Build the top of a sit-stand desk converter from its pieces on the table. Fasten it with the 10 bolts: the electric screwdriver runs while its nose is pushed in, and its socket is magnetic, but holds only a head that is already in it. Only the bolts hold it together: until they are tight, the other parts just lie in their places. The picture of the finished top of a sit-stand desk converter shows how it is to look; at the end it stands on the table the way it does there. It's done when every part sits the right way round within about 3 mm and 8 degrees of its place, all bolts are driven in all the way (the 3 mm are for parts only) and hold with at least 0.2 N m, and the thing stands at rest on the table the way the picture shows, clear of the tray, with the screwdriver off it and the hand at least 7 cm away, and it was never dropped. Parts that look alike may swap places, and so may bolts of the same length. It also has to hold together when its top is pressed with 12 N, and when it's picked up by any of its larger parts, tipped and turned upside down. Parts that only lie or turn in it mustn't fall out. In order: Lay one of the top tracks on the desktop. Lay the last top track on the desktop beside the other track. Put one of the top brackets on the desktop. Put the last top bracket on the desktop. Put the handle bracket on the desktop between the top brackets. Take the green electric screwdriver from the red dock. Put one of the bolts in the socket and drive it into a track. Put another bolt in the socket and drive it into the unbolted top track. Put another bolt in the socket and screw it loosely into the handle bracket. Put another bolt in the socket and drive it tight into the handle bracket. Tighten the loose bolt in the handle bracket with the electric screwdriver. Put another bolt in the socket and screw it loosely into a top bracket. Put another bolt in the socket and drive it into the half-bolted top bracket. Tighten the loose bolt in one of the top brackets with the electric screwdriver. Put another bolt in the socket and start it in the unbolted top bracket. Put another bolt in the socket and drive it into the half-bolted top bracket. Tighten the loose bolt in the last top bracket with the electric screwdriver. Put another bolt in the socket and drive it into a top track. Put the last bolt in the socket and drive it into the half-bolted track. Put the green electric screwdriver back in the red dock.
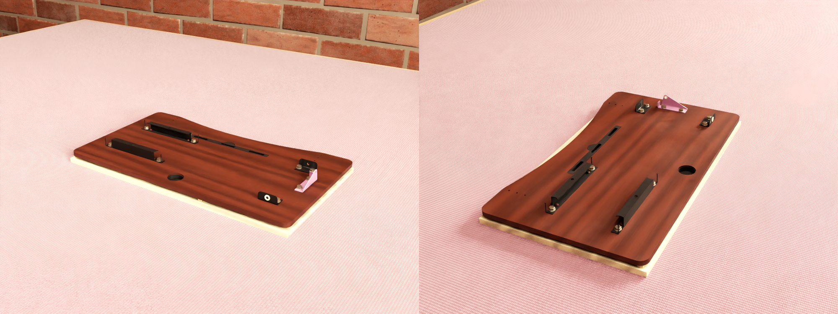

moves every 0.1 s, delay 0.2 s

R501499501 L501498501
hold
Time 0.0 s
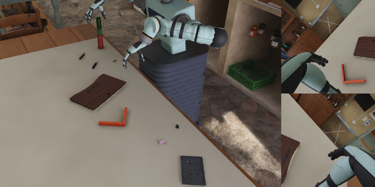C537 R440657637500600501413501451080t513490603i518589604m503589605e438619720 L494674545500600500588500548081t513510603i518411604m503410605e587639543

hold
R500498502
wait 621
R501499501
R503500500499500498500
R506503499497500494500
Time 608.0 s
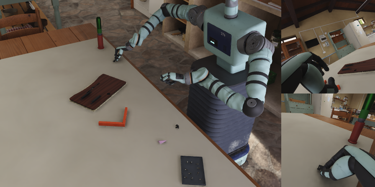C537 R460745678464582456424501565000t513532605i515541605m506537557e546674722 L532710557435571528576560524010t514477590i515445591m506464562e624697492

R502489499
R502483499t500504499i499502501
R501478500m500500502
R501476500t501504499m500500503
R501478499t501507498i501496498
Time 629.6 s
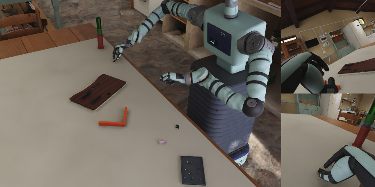C537 R459742678469583453417501555003t513528604i513551606m505537562e546670723 L532710557435571528576560524010t514477590i515445591m506464562e624697492

R502503500
R502503500500499501500
R501502500
R501500500
hold
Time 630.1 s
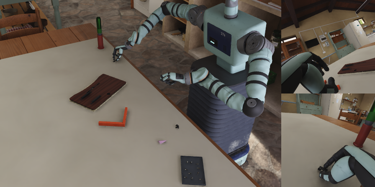C537 R459745678470582452416500554003t513528604i513551606m505537562e546672723 L532710557435571528576560524010t514477590i515445591m506464562e624697492

hold
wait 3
R502500500
R502501500499500499500
hold
hold
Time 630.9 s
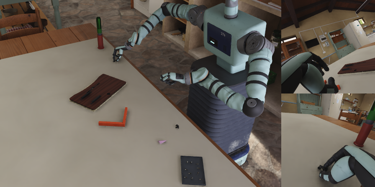C537 R460746678470582452416500554003t513528604i513551606m505537562e546673723 L532710557435571528576560524010t514477590i515445591m506464562e624697492

Ri500501500
R501499499t500499501
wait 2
Rt499498500
hold
Re507513501
hold
Rt499498500
hold
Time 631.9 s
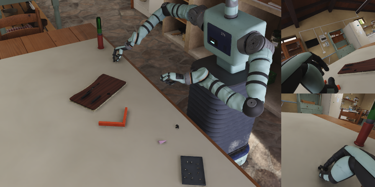C537 R459746678471582451416502554004t513528604i513552606m505537562e547675723 L532710557435571528576560524010t514477590i515445591m506464562e624697492

hold
hold
Ri499500500
hold
hold
Rt499499501
Ri499500499
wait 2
Ri500500501
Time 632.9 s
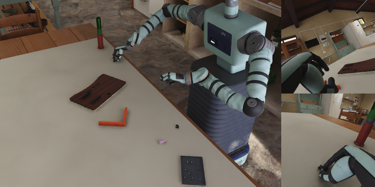C537 R460746678471582451416502554004t513527605i513551605m505537562e548676723 L532710557435571528576560524010t514477590i515445591m506464562e624697492

hold
hold
hold
R501499500t498499500
Ri500501499
Rt498499499
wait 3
